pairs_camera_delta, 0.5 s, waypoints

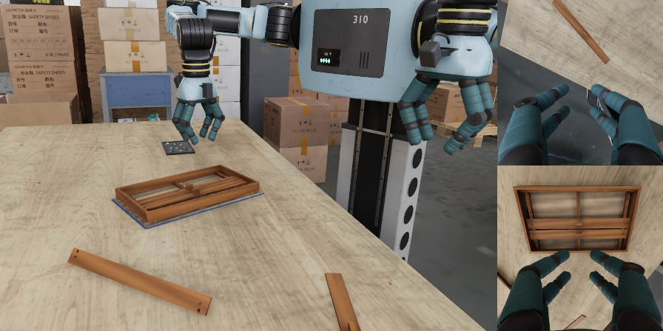R -114 -70 944, 0 94 33, 78 -21 59, 28, tips 19 -22 131, 19 22 131, -19 22 131, -19 -22 131. L 259 -39 559, -4 94 34, -69 -27 67, 30, tips 19 23 131, 19 -23 131, -19 -23 131, -19 23 131. Base. Camera 411, 2 -95 -32

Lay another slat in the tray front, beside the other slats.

R: position x=+3 y=+3 z=-1 rotation rx=-1.0 ry=-1.3 rz=-0.9 index index_x=+0 index_y=+1 index_z=+0 middle middle_x=+0 middle_y=+0 middle_z=+0 ring ring_x=+0 ring_y=+0 ring_z=+0 | L: position x=+1 y=+1 z=-5 rotation rx=-0.9 ry=-1.9 rz=-1.8 thumb thumb_x=+0 thumb_y=+0 thumb_z=+0 middle middle_x=+0 middle_y=+0 middle_z=+0 ring ring_x=+0 ring_y=+0 ring_z=+0 | base forward=+0 left=+0 turn_left=+0.0
